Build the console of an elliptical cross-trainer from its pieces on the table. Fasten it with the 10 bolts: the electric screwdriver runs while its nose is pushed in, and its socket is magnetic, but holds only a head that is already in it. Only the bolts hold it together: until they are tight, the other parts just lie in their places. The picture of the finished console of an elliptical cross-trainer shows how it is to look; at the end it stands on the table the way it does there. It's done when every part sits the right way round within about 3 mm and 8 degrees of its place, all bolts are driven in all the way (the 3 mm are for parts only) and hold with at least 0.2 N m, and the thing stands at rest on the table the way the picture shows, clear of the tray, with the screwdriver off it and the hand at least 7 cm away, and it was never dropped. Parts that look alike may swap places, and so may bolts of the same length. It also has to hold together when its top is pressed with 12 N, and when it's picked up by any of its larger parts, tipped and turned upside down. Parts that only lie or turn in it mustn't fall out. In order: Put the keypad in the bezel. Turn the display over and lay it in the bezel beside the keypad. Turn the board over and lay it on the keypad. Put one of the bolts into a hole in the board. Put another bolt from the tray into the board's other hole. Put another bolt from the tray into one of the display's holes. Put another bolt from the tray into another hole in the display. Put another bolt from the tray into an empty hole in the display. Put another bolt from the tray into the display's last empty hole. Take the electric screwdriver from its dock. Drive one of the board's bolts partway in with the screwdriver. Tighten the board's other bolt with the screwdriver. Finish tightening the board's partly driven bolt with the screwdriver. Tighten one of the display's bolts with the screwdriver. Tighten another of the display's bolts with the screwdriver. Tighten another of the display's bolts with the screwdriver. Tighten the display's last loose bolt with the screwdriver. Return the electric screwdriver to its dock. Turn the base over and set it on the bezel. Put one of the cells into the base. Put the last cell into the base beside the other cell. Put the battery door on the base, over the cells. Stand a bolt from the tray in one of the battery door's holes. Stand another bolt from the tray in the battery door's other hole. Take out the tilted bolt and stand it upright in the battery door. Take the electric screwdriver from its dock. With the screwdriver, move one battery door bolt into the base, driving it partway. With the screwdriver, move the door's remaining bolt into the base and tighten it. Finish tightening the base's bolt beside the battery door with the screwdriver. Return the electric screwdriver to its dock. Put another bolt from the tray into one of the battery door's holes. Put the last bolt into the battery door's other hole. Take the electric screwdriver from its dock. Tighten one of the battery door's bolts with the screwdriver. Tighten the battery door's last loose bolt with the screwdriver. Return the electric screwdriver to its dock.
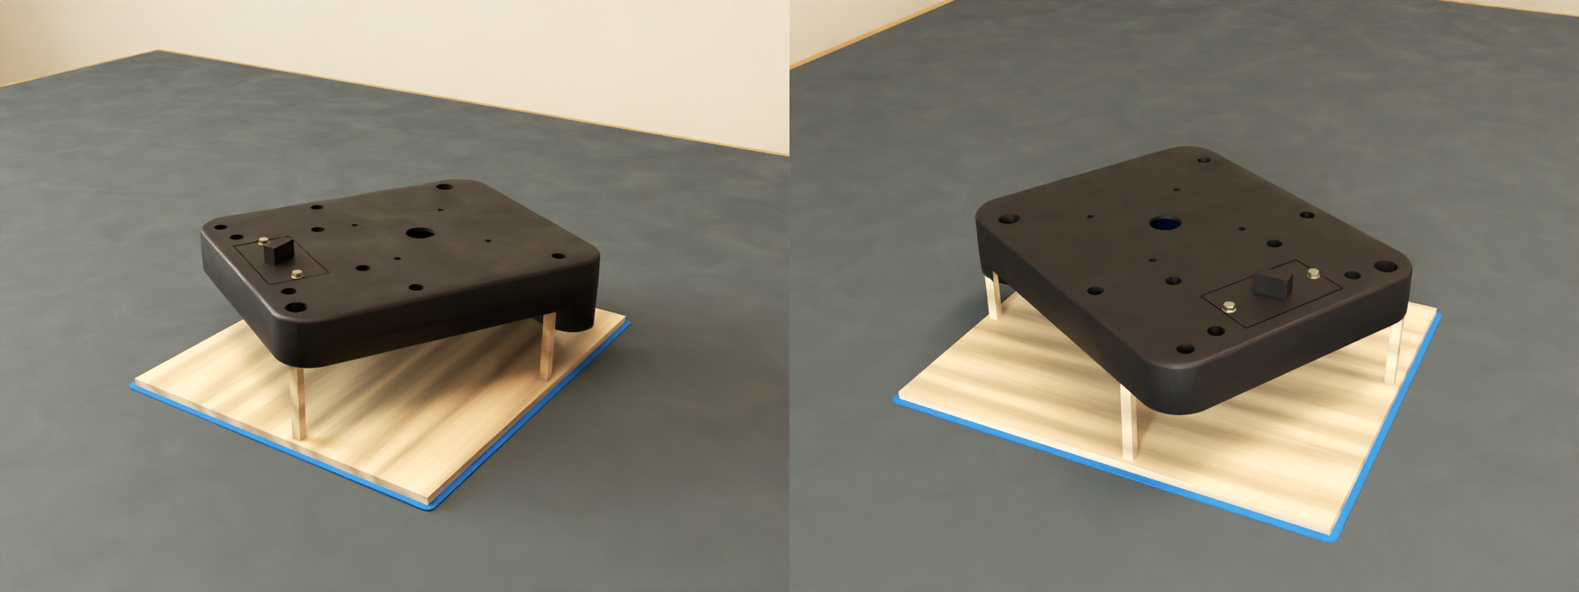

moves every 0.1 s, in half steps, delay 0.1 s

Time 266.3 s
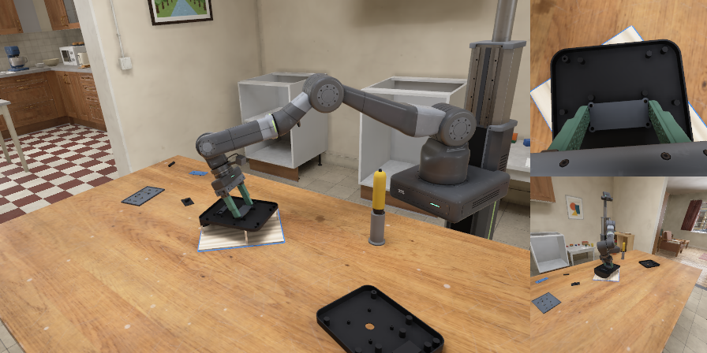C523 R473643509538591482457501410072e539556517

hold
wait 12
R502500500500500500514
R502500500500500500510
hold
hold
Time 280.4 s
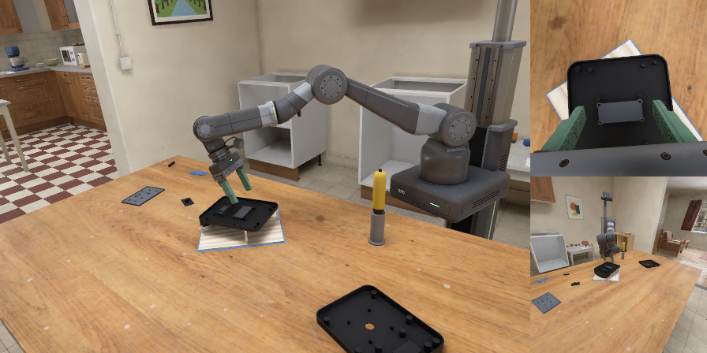C523 R474629509539591482457501410082e541550518

hold
hold
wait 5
B501498500
B502494500
R502498500 B504487500
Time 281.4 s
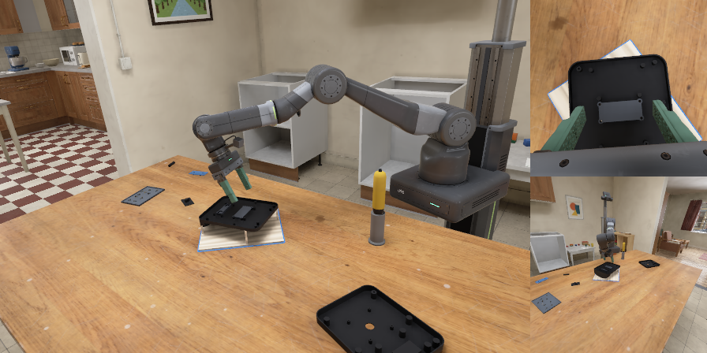C523 R473629509539591483457501410082e541550518

B506480500
B508474500
B510469500
B512463500
B513458500
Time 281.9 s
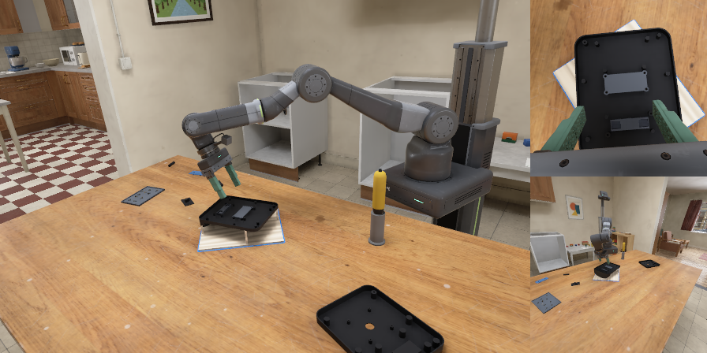C523 R462629518539591483457501410082e532550526

B514453499
B516448499
B518444500
B519441500
B519439500
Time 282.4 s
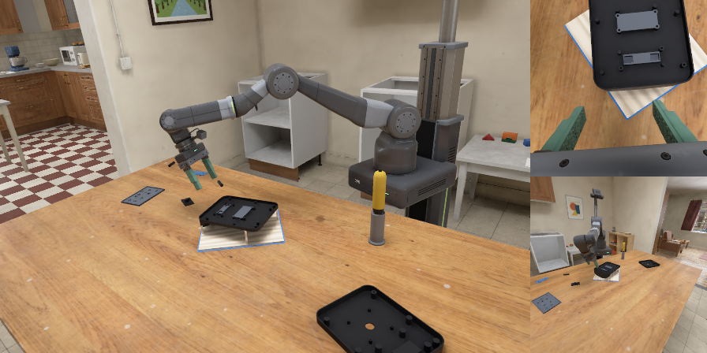C523 R440629538539590482457501410082e510550545

B520436500
B521434500
B521433499
B521433499
B521433500
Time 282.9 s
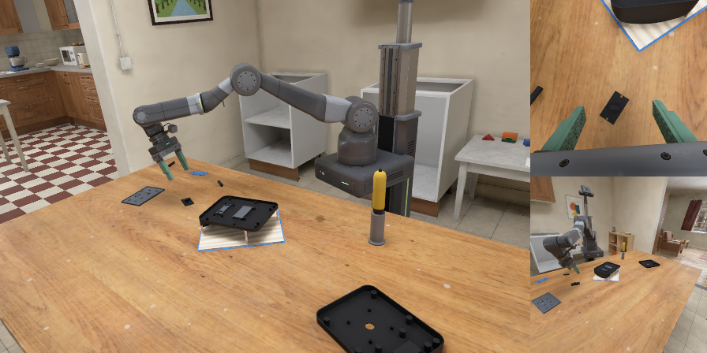C523 R411629563539590482457501410082e481550569

B521433500
B521434500
B520436500
B519439500
B518442499
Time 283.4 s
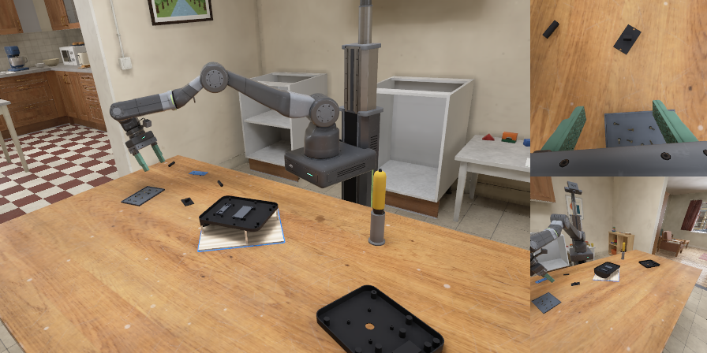C523 R381629589539590482457501410082e452550595

B517446499
B516450500
B514454500
B512459500
B511465500
